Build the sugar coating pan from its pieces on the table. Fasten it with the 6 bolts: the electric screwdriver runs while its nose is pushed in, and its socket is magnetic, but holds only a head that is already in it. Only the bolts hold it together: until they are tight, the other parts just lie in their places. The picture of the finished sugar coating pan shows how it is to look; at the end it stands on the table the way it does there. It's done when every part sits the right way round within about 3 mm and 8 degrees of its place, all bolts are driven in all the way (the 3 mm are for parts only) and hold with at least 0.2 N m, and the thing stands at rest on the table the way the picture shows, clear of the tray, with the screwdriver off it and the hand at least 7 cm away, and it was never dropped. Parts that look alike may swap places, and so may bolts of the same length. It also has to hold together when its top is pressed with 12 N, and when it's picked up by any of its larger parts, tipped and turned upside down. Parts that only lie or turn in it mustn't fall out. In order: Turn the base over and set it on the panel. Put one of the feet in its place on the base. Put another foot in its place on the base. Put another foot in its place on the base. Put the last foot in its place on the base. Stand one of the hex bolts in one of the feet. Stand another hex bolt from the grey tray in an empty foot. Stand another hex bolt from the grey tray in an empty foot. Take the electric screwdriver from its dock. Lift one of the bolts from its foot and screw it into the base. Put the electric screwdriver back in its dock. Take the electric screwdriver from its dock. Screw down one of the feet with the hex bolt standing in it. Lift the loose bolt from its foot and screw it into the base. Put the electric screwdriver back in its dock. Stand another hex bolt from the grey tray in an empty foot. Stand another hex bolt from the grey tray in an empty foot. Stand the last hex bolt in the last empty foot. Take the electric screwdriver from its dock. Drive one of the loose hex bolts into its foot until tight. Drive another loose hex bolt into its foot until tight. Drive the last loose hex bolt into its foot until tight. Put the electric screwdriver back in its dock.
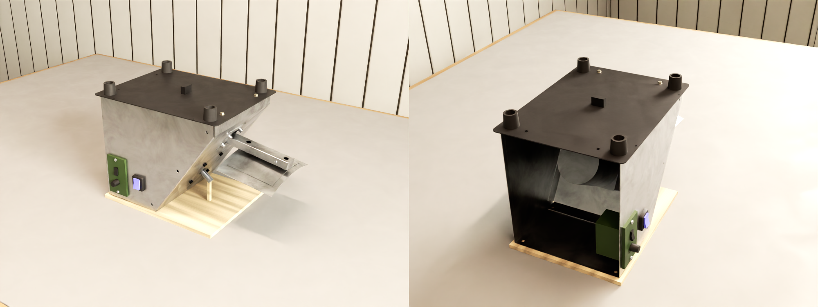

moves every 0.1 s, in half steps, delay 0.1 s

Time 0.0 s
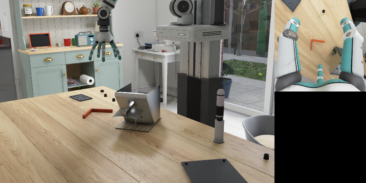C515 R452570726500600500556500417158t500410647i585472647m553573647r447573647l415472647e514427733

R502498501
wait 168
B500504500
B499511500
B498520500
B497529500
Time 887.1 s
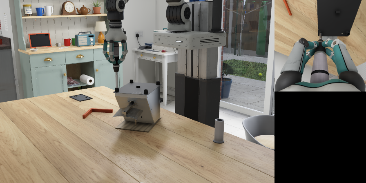C515 R474560629498600499527500404025t500480646i520494646m512517646r488517647l481494646e527437695

Rt502514492
R497496501t502514492
R500498500t502514492
R503498499t502514492
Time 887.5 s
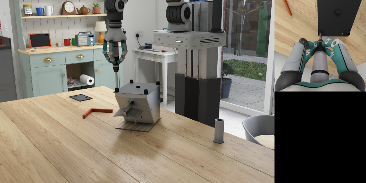C515 R473560629498600500527500404025t500480646i520494646m512517646r488517647l481494646e527437694

Rt502514492
R503500502t502514492
R504500505t502514492
Rt502514492
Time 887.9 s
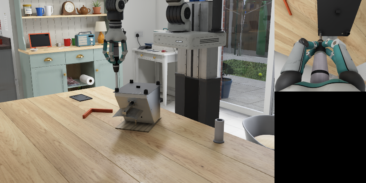C515 R474560629498600500527500404025t500480646i520494646m512517646r488517647l481494646e527437694

R503498507t502514493
R500498507t502514493l528509481
R497498508t502514492
R495498507t502514493
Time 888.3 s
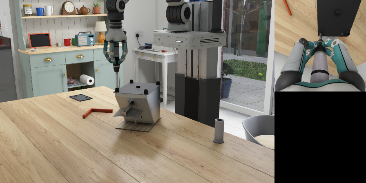C515 R474560629497600499527500404025t500480646i520494646m512517646r488517647l481495646e527437695

R496500502t502514492
R497500498500500500500t502514492
R499502497t502514492
R501500498t502514492
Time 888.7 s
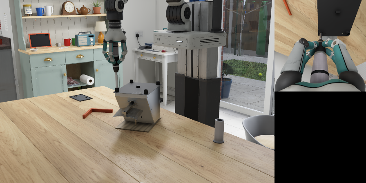C515 R473560629498600499527499404025t500480646i520494646m512517646r488517647l481494646e526437694

R506498499t502514492
R506498502t502514492
R507498505t502514492
R504498508t502514492
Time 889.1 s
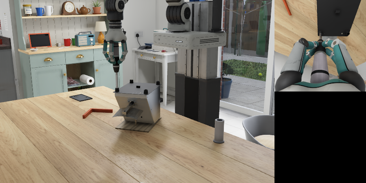C515 R474560629498600500527500404025t500479646i520494646m512517646r488517647l481494646e527437694

Rt502514493m484474479
R499498504t502514492i474512481
R496498502t502514492
Rt502514492i474512482
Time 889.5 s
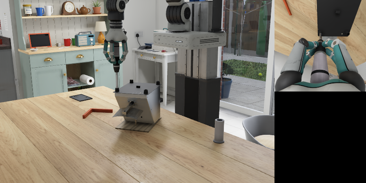C515 R474560629497600499527500404025t500480646i520494646m512517646r488517647l481494646e527437695

Rt502514492
Rt502514492
Rt502514492
Rt502514492r513484488
